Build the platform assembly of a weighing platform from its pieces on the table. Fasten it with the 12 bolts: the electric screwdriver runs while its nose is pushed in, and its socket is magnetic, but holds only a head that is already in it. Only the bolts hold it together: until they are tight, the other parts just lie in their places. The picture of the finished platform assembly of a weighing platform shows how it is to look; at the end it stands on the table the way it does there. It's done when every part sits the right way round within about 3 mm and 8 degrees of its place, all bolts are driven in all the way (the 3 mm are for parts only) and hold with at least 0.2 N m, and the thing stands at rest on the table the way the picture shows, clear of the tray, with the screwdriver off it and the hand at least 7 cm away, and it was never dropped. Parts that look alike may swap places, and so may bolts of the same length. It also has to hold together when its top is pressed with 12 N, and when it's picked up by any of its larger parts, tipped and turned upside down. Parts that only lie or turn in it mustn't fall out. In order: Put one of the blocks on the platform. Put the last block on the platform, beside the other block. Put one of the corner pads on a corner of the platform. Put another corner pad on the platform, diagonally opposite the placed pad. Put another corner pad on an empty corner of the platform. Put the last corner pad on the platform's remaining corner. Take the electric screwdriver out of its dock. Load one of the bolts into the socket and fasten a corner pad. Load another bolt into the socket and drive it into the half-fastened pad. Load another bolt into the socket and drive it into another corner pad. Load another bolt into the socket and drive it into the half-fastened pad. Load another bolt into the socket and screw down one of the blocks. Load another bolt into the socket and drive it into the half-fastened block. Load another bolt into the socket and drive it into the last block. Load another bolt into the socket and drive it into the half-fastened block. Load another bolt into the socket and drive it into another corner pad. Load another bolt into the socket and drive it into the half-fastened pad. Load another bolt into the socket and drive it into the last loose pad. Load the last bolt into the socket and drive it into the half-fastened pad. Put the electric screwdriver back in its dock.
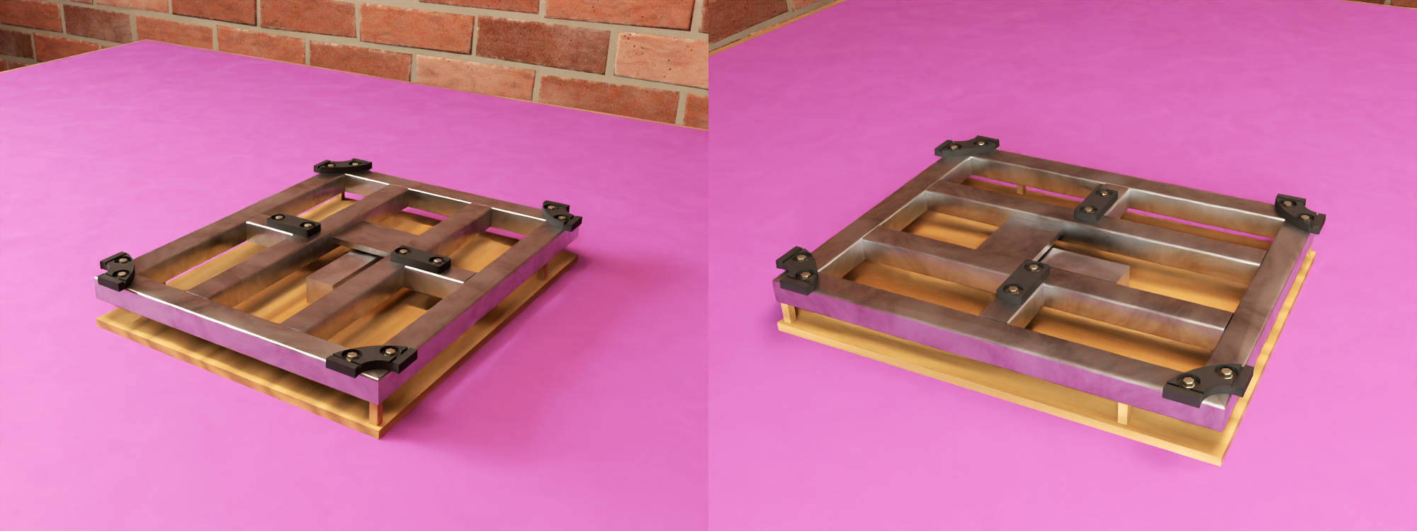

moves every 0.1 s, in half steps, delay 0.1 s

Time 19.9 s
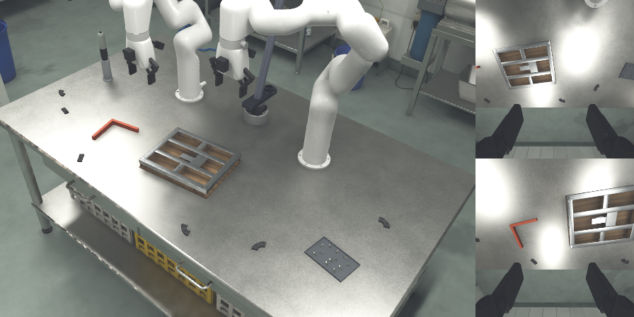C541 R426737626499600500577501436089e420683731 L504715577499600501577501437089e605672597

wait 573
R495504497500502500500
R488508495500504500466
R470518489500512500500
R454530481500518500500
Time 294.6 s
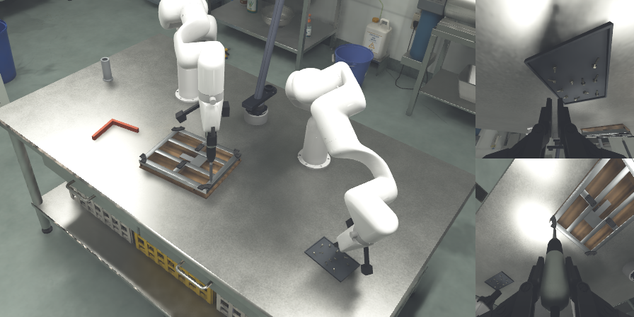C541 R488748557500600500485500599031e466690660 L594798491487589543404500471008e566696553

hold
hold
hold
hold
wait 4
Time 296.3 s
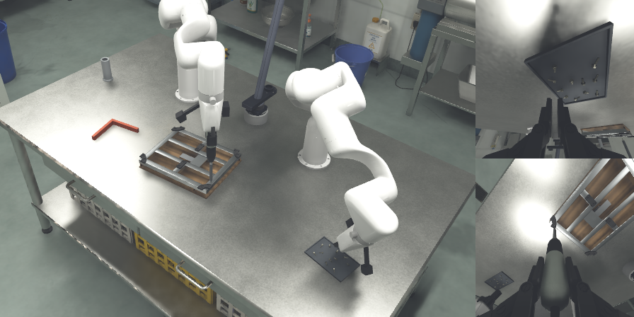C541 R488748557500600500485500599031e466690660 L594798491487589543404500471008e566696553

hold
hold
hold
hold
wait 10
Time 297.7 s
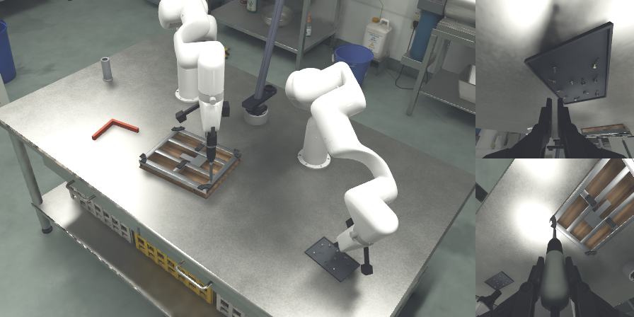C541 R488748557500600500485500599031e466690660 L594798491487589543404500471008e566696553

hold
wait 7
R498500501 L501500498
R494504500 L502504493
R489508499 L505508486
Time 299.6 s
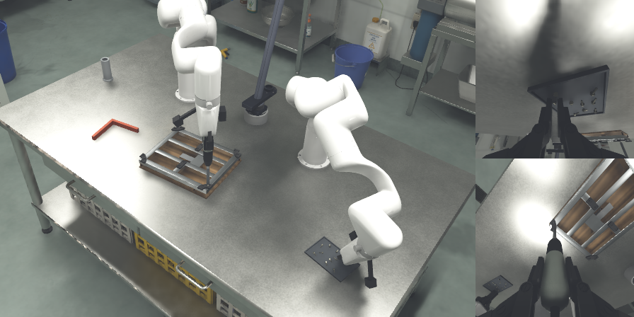C541 R486753556500600500485500599031e465690660 L596804484487589543405501470008e568703547

R500500500
hold
L500504500
hold
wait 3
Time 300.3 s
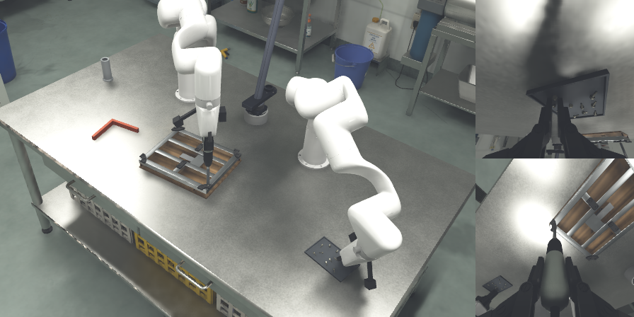C541 R486753556500600500485500599031e465690660 L596805484487589543405501470008e568704546

hold
L500506500
hold
L501508502
L499508502500500500495
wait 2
L499508502500500500494
hold
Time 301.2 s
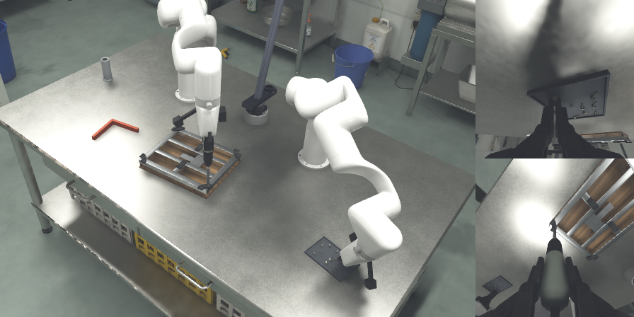C541 R486753556500600500485500599031e465690660 L596805484487589543405501470002e568704546

hold
hold
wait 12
R500500500 L498506501
R500504500 L498502501
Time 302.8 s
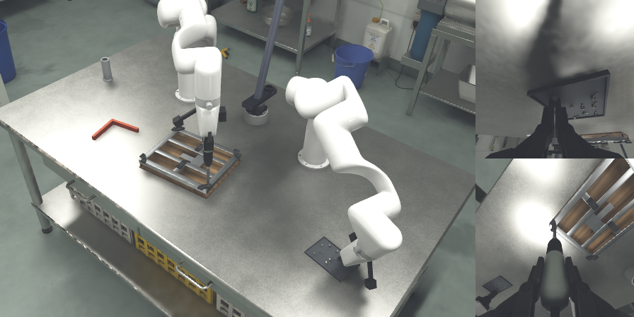C541 R486753556500600500485500599031e465690660 L596805484487589543405501470002e568703547

R500506500 L497496503
R498506501 L493484506501502502500
R498508501 L487474507499508504500
R498512501 L476470519497518513500
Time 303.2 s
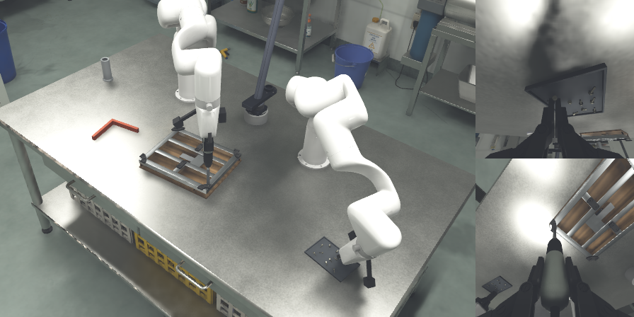C541 R486754556501600500485500599031e464690660 L595803485487589543404500472002e568703547

R500516500 L459474533498530523500
R500518500 L444478548496542532500
R500520500 L432480557495550536500
L427486562494552539500e498456546
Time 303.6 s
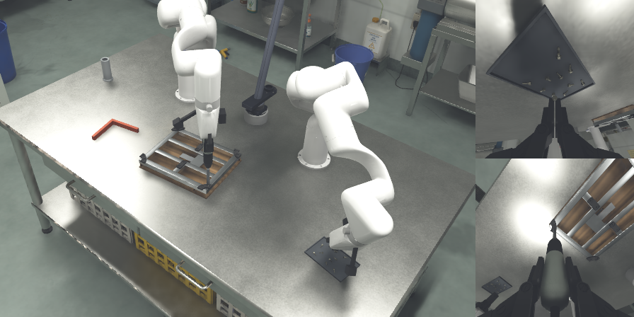C541 R486755556501600500485500599031e464690660 L585797493481588545402480497002e568694554

L425486563490554542500
L428488564490552542500
L430486564489552544500
L428490564487552545500
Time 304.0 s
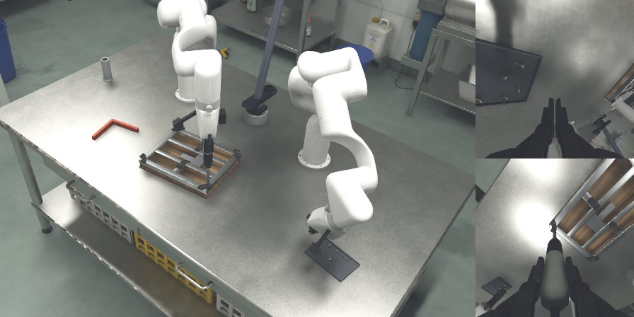C541 R486755556501600500485500599031e464690660 L569794507473584547420453537002e569685564

R500516500 L429492562484550543500
L429494560482550544500
L427496560481550546500
R501516502 L424498565481548546500
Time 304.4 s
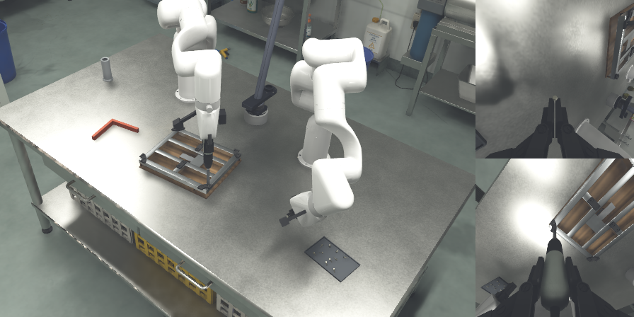C541 R486755556501600500485500599031e465690660 L554793521464579549459439568002e573679573

L423500563479546545500
L425502563477546545500
R500516500 L426506567477546547500
L430508564477544545500
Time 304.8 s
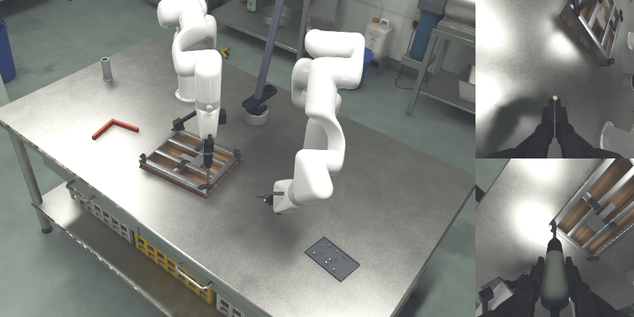C541 R486755556500600500485500599031e465690660 L537793535456574551508446584002e574675580

L428512564475544548500
L429512560471542549500
R500516500 L431512559471540547500
L436510554474536542500
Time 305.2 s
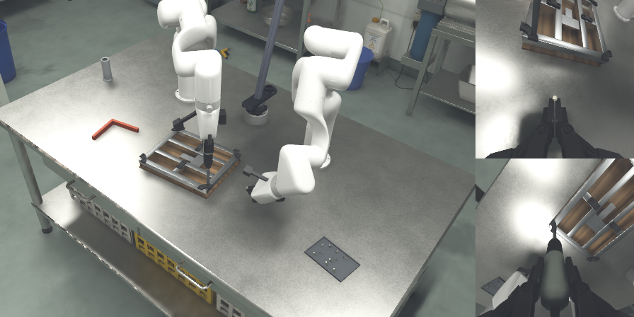C541 R486755556500600500485500599031e465690660 L522795549448567553550473582002e573674582

L449510549478530535500
L467508531486518524500
L480506518491510515500
hold
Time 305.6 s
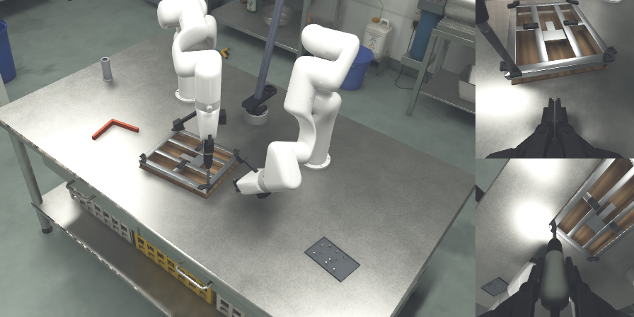C541 R486756556500600500485500599031e465690660 L512797557444563554569498573002e571675583

hold
hold
hold
hold
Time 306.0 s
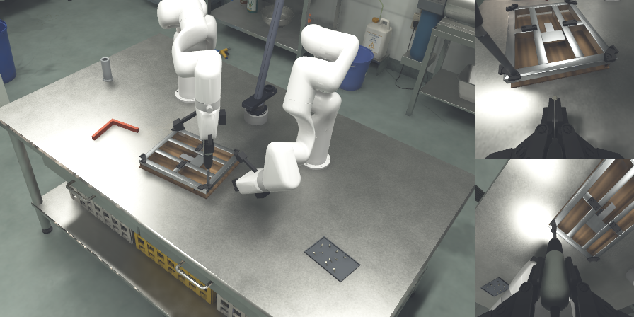C541 R486756556501600500485500599031e465690660 L512798558444562554569500572002e571675583

hold
hold
R500516500
hold
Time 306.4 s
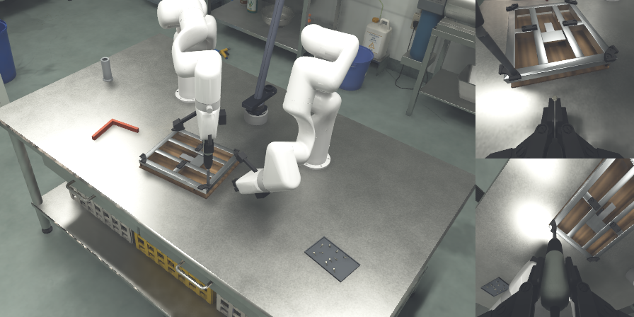C541 R486756556501600500485500599031e465690660 L512798558444562554569500572002e571675583

hold
hold
hold
hold
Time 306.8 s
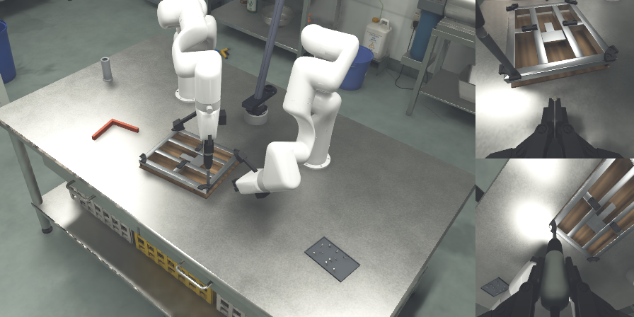C541 R486756556500600500485500599031e465690660 L512798558444562554569500572002e571675583

hold
R501516502
R501514502
hold
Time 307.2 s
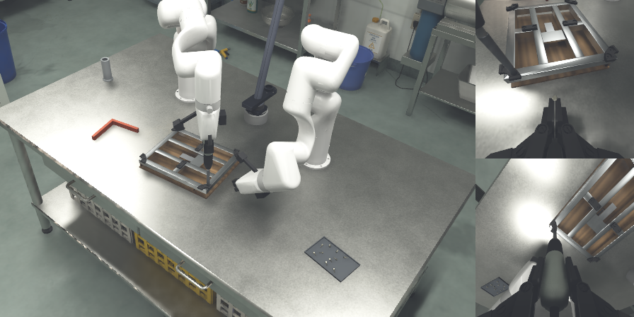C541 R486756556500600500485500599031e465690660 L512798558444562554569500572002e571675583

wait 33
R501512502
R499510502
R498506501
R498496501
